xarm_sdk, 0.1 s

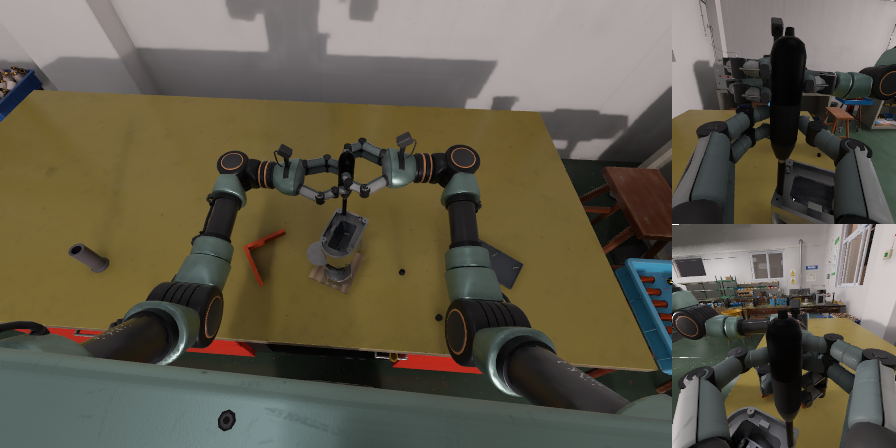R 539 38 353, -11 99 0, 99 11 1, 26, tips 0 -21 128, 12 23 130, -12 22 130. L 542 33 311, -4 -100 2, -100 4 -1, 26, tips 0 22 145, 12 -21 146, -12 -21 146. Base. Camera 122 7 799, 54 5 -84, 10 -100 0
right.set_servo_cartesian([538.8, 38.1, 353.3, 57.2, -89.5, -141.2])
right.set_gripper_position(177)
right.move_thumb(0.0, -20.8, 127.9)
right.move_index(11.5, 22.5, 130.2)
right.move_middle(-11.5, 22.5, 130.3)
left.set_servo_cartesian([542.3, 32.6, 310.5, -23.2, -88.8, 111.2])
left.set_gripper_position(176)
left.move_thumb(0.0, 22.2, 145.3)
left.move_index(11.5, -21.0, 146.2)
left.move_middle(-11.5, -21.0, 146.3)
base.move(0.0, 0.0, 0.0)

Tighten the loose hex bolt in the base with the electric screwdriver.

right.set_servo_cartesian([539.1, 37.4, 350.8, 40.8, -89.6, -124.7])
right.set_gripper_position(78)
right.move_thumb(0.0, -9.8, 122.5)
right.move_index(11.5, 11.3, 125.2)
right.move_middle(-11.5, 10.8, 125.5)
left.set_servo_cartesian([542.6, 33.7, 308.4, -17.6, -89.0, 105.5])
left.set_gripper_position(77)
left.move_thumb(0.0, -2.0, 135.3)
left.move_index(11.5, -2.8, 139.8)
left.move_middle(-11.5, -2.0, 139.4)
base.move(0.0, 0.1, 0.0)
